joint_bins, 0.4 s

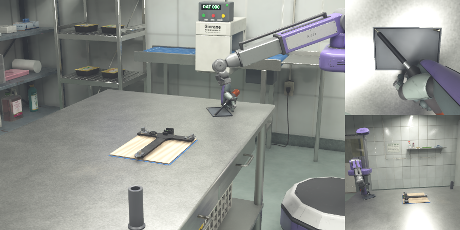R joints -29 72 186 15 -89 36, 495 342 19, -85 15 -51, 50 -7 -86, 0, tips 34 65 102, 19 31 74, 6 29 74, -8 26 70, -21 27 70. Torso joints 684. Base. Camera -76 2539 652, 37 -88 -28, -92 -38 -1

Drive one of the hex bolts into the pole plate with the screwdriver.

129 128 134 134 122 130 0 128 128 128 128 128 128 128 128 128 128 128 128 128 128 128 128 128 128 128
